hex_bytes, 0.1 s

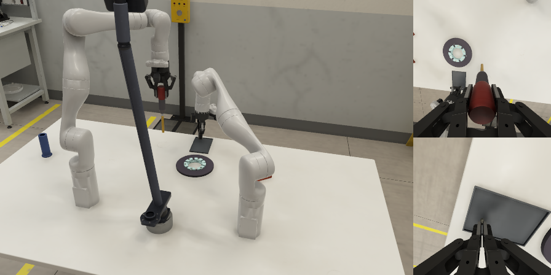R -15 950 1703, -5 100 0, 13 1 -99, 2. L -184 636 1510, 0 100 1, -100 0 8, 34. Camera 991, 1 49 87, 100 -2 0

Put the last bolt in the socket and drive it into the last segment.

7FD81B79C80E79C710FFF800800800800800800B74
